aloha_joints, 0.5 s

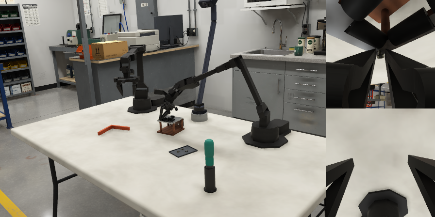R joints 36 -10 108 0 81 -1, 307 -291 188, 1 1 -100, 60 -80 0, 62. L joints 72 25 89 -33 41 54, 295 -31 86, 48 -34 -81, 62 79 3, 10. Camera 1430 1217 632, -65 -70 -28, -72 69 -6
[1.261, 0.434, 1.562, -0.568, 0.707, 0.937, 0.15, 0.626, -0.179, 1.889, 0.001, 1.416, -0.018, 0.95]

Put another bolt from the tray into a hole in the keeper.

[1.261, 0.434, 1.560, -0.561, 0.704, 0.930, 0.21, 0.626, -0.179, 1.889, 0.001, 1.416, -0.018, 0.95]
